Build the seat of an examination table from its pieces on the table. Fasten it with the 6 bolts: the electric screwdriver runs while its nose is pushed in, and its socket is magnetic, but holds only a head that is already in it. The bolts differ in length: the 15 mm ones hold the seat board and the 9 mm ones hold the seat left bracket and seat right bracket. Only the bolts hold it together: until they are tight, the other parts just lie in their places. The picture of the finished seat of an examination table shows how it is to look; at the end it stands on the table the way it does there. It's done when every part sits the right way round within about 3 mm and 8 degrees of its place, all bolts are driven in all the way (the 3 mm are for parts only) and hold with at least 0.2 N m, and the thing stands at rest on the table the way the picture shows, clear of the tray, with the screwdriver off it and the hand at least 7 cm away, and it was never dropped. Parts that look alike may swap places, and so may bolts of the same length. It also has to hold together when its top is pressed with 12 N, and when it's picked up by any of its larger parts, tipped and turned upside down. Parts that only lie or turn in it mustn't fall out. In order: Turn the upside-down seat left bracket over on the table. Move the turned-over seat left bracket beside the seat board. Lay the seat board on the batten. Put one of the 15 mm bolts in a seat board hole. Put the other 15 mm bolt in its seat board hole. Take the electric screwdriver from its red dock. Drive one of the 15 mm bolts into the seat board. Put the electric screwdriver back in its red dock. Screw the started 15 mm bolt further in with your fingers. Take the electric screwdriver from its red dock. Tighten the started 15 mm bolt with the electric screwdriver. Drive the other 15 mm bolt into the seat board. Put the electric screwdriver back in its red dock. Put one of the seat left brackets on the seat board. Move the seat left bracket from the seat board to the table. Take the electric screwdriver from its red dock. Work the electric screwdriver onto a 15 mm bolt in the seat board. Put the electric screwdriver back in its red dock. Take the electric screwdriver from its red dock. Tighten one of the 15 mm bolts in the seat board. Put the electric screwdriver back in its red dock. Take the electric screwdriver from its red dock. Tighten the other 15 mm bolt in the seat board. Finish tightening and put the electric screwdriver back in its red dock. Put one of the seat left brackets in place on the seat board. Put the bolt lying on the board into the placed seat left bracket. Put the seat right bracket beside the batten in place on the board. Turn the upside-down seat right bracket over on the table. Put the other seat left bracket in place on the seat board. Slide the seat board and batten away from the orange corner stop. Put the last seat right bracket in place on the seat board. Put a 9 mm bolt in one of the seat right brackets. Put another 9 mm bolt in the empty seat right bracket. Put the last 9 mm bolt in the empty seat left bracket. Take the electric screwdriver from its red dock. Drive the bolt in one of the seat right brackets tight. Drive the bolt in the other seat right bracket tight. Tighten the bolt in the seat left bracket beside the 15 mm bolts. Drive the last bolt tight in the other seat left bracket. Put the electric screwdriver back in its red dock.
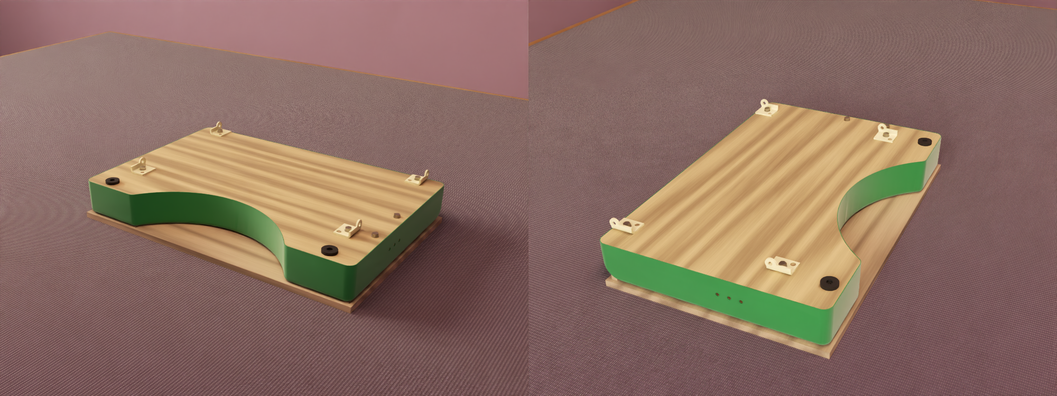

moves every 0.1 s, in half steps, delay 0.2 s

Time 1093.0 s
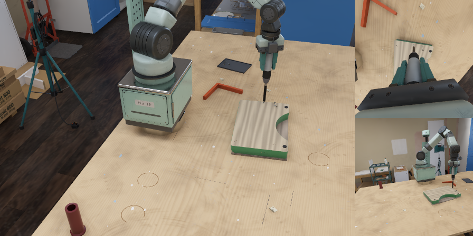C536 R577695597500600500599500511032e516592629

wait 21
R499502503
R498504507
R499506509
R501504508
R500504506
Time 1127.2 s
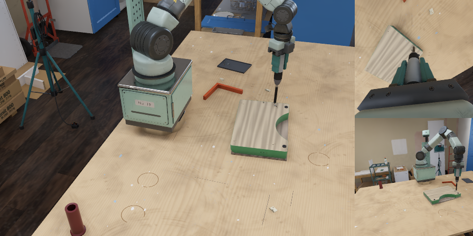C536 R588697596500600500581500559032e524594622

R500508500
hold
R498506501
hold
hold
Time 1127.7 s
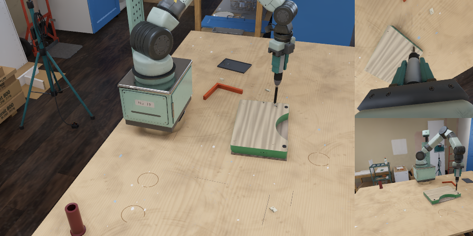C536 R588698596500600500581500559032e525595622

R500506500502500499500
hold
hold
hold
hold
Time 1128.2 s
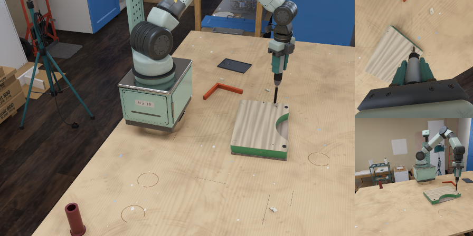C536 R588698596500600500581500559032e525595622

hold
R499506503
hold
hold
R498506501
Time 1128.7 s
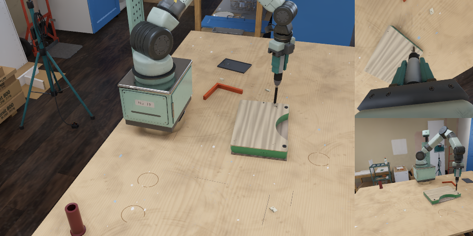C536 R588698596500600500581500559032e525595622

hold
R500506500
hold
R498506501
hold
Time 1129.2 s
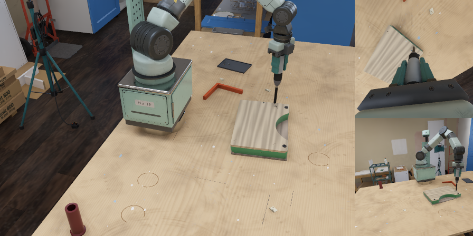C536 R588698596500600500581500559032e525595622

R499506503
hold
hold
R498508501
hold
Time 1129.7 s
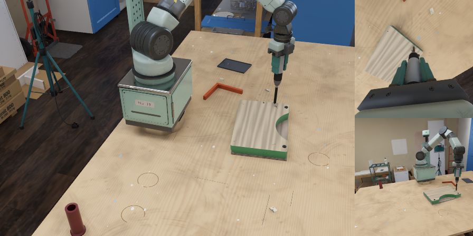C536 R588698596500600499581500559032e525595622

hold
hold
hold
hold
R500508500
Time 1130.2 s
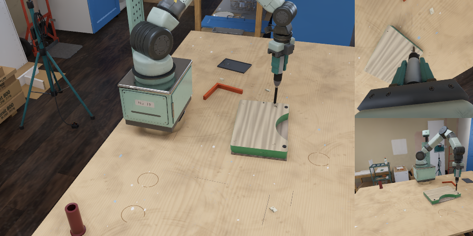C536 R588698596501600500581500559032e525595622

hold
hold
R499506503
hold
hold
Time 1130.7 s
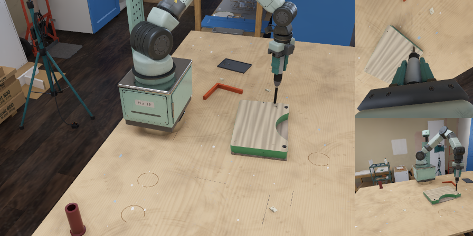C536 R588699596500600500581500559032e525595622

hold
hold
hold
R499508503
hold
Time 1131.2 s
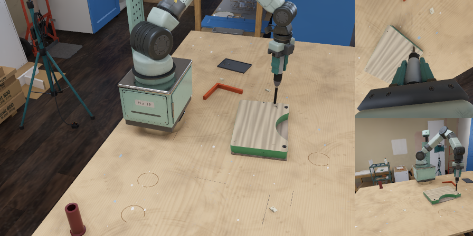C536 R588699596500600500581500559032e525595622

hold
hold
hold
hold
R500508500
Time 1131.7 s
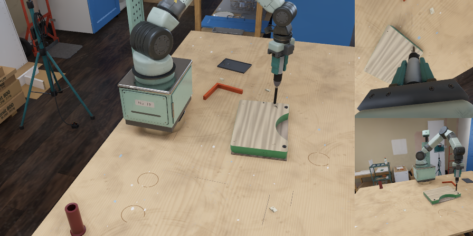C536 R588699596500600499581500559032e525595622

hold
hold
hold
hold
R499508503
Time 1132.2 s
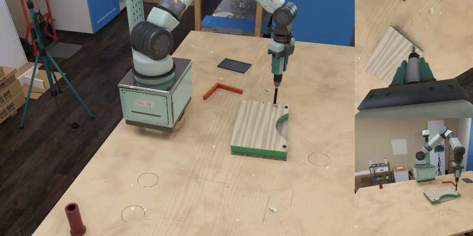C536 R588699596500600500581500559032e525595622

hold
hold
R498506501
hold
hold
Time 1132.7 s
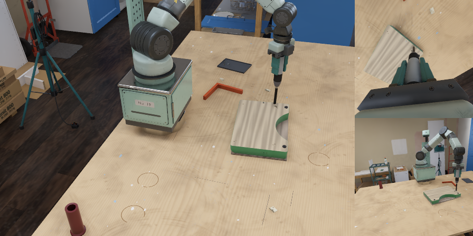C536 R588699596500600499581500559032e525595622

hold
hold
hold
hold
hold
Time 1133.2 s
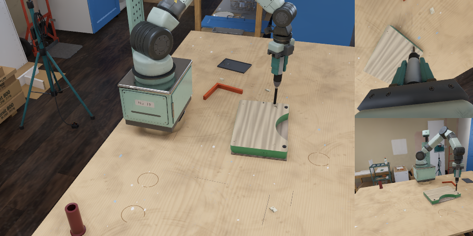C536 R588699596501600500581500559032e525595622

hold
hold
hold
hold
hold
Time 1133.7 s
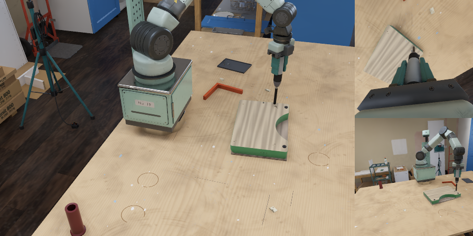C536 R588699596501600500581500559032e525595622

hold
R501506502
hold
hold
hold
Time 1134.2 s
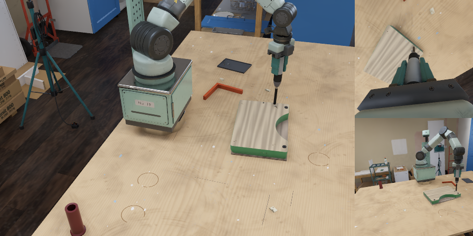C536 R588699596500600500581500559032e525595622

hold
R498506501
hold
hold
hold
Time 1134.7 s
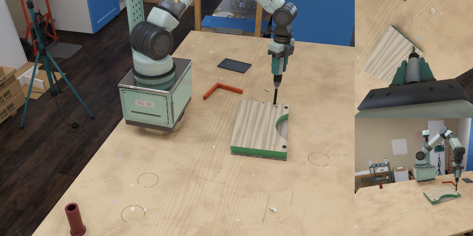C536 R588700596500600500580500560032e525595622

hold
hold
hold
R501506502
hold
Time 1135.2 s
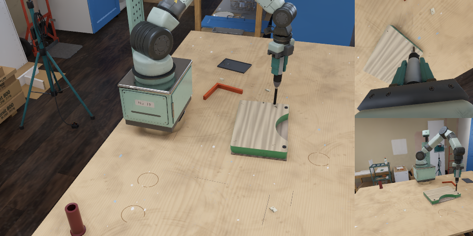C536 R588700596500600500580500560032e525595622

hold
hold
hold
hold
hold
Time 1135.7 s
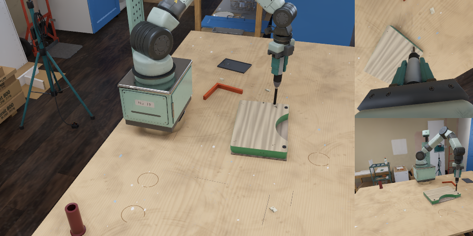C536 R588700596500600499581500559032e525595622

hold
hold
hold
hold
hold
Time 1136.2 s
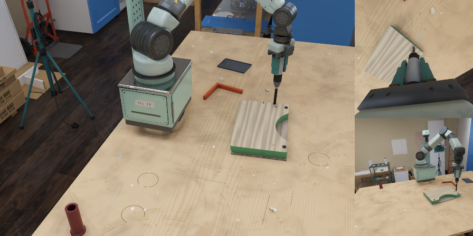C536 R588700596500600500580500560031e525595622

hold
hold
R501502502
R500492500
R500480500
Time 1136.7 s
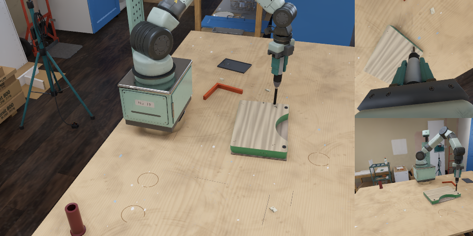C536 R588700596500600499580500560032e525595622

R494466494
R481454483500504500500
R454464459500508500500
R430478440500512500500e463458479
R414488431500514500500
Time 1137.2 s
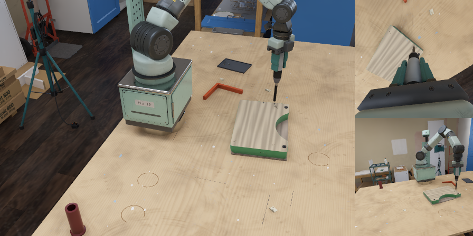C536 R585693594501600500582500558032e520589620

R412486429500514500500
R414486431501514502500
R413488429499516503500
R411492427498516501500e468466463
R413494427500514500500
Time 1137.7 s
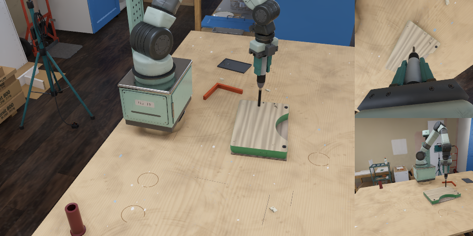C536 R564689576500600501588499547032e511578611

R416492424500514500500
R418488418501514502500
R424488417499516503500
R428488417498516501500e487484458
R426490416498516501500
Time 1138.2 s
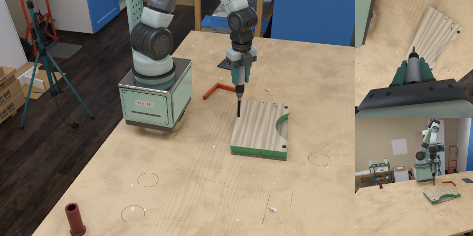C536 R542687557501600501594499535032e503570598

R424490417500514500500
R421490415500514500500
R421492420500514500500
R417490421498514501500
R413490422498514501500e497498455
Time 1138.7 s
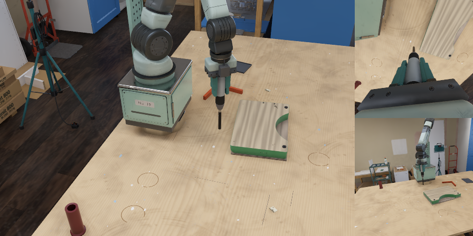C536 R522685536501600500597499522032e499566585

R413490427499514503500
R412490431501514502500
R409488434500514500500
R409488439498514501500
R406490438498516501500
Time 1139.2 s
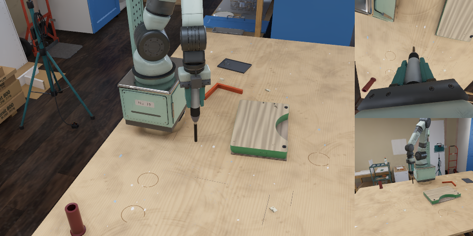C536 R499683517501600500600499510032e497566572

R403492435501516502500
R404492432501516502500
R407492433498514501500
R410490430498514501500e503524423
R413490429500514500500
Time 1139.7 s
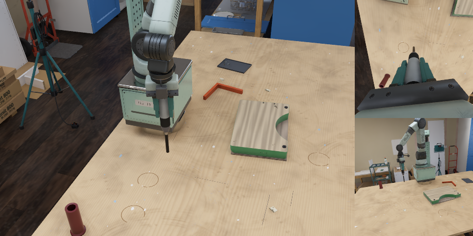C536 R475681501500600500600500496032e496568556

R415488426500516500500
R412488425498516501500
R413486427499514503500
R411486427498514501500
R415486428500514500500e470542421
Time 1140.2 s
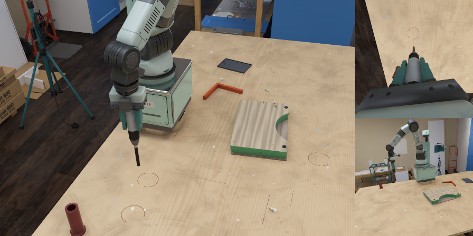C536 R452679483500600500599500483032e493576535

R417488427500516500500
R417490425501516502500
R419490427498514501500
R415490426498514501500
R413490429498514501500
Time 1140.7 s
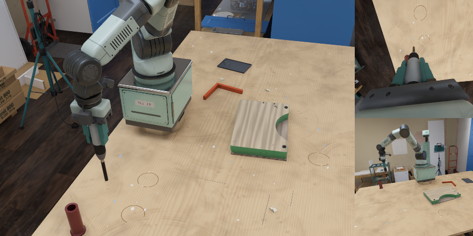C536 R430676464500600501595500470032e483588515

R424504440498512501500
R438520450498510501500e450556454
R464532470
R485530488500504500500
R497518497
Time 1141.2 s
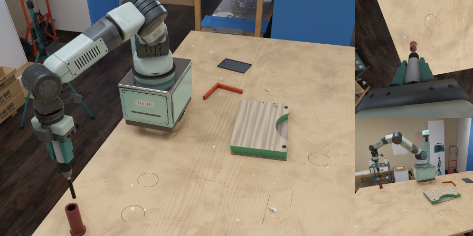C536 R411678449500600500592500460032e469602503

hold
hold
hold
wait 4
R500504500
R500520500
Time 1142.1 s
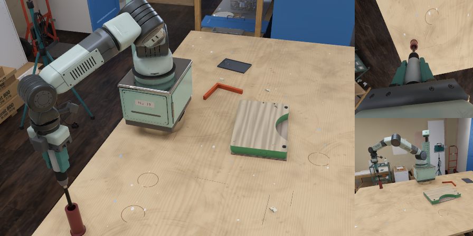C536 R410681448500600500591500459032e468603502

R501536502
R501548502
R500554500
R500556500
R501556502
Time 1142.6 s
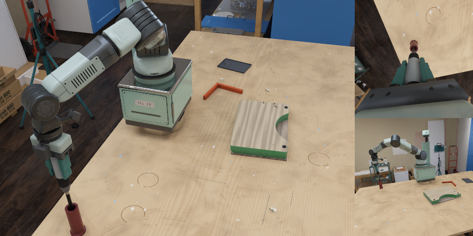C536 R410691448500600500591500459032e468607500

R503554501
R502548499
R502540499
R499524498
R499512498
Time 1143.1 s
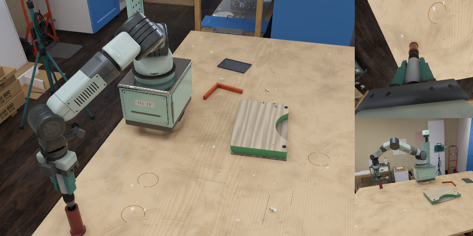C536 R411704448500600500591500459032e467612497

hold
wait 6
R500500500
R501504502
R501506502e505508496
R500506500
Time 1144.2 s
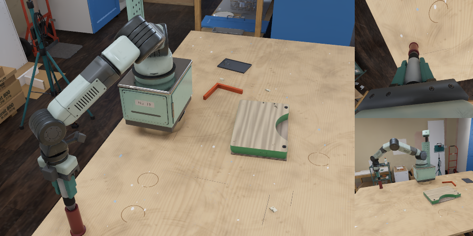C536 R411706448500600500591500459032e467613496

R499506498
R500506500
R500506500
R500498500
hold
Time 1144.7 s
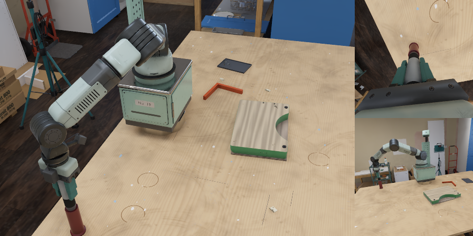C536 R411708448500600500591500459032e467615496

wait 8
R500500500500500500520
hold
hold
hold
hold
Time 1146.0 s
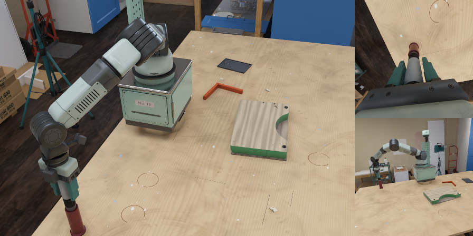C536 R411708448500600500591500459052e467615496

R501488502
R499470503500500500505
R498442501
R497420499
R499412498
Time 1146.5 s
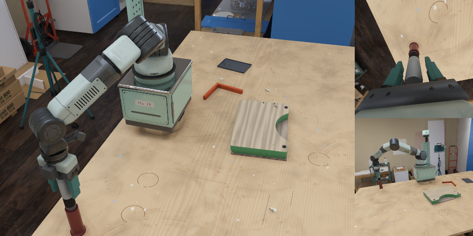C536 R410702448500600500591500459057e468612497

R502418499500500500503
R502438499
R502456499
R502478499
R500492500
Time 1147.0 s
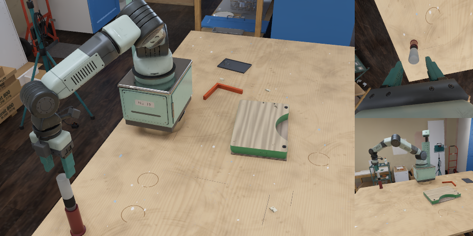C536 R411684448500600500591500459060e468603502

hold
hold
hold
R500500500
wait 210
R509498501500494500503e513500500
R529494503500486500500
R558488507500474500493
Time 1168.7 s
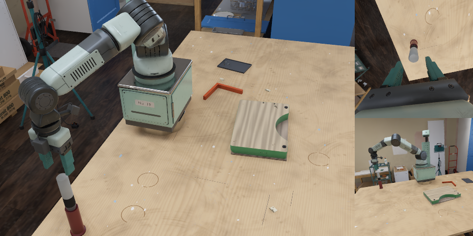C536 R411683448500600500591500459060e469603502

R586482510500460500500
R605482514500452500489
R609484515500448500500
R611490514500446500497
R614498511500444500500e554472540
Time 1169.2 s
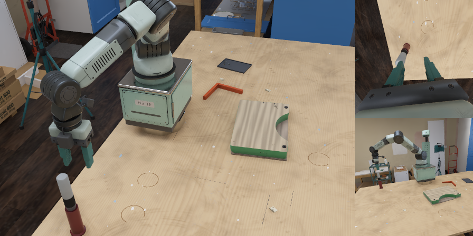C536 R429679450500600499599500489052e481593510

R611504510500446500496
R610510510500446500500
R608514511502448499497
R612522511502448499500
R611526510500448500497
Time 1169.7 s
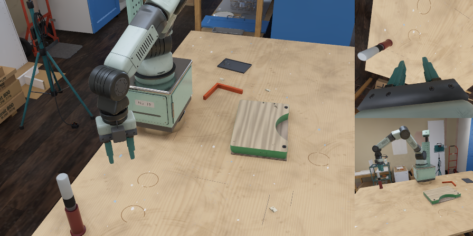C536 R458680453500600499593500537042e493587520

R611528510500448500500
R610528510500448500497e540506518
R606532513500450500500
R606536513500450500497
R606538513500450500500
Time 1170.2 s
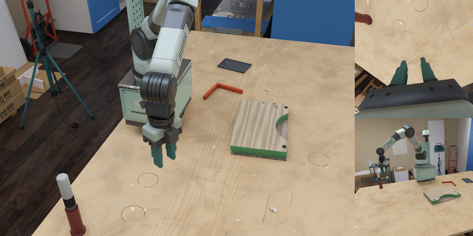C536 R487687456500600500566500575036e503587525

R606540512500450500500
R606542512499450498500
R601546511499450498500
R597550510500452500500e541536496
R597556510500452500503
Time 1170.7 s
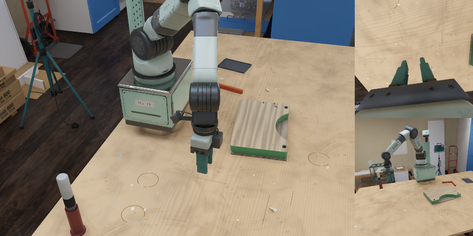C536 R514697459500600500527500596033e512592526

R597558510500454500500
R597560510499456498500
R593560510499456498495
R589562511500456500500
R589566511500458500500
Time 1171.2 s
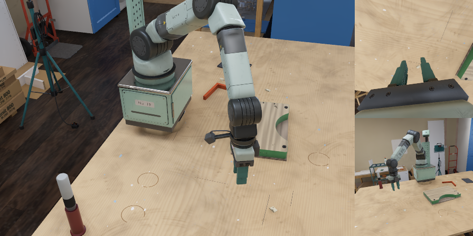C536 R539712461500600500486500599036e522605523

R584568511499462498500
R571564509499466498500e534564494
R551554507500474500500
R529544505500486500500
R511530500499494498500
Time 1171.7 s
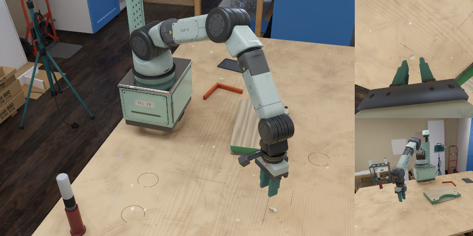C536 R560728464500600500453500588031e531621521

R502516499
R499504498
hold
hold
hold
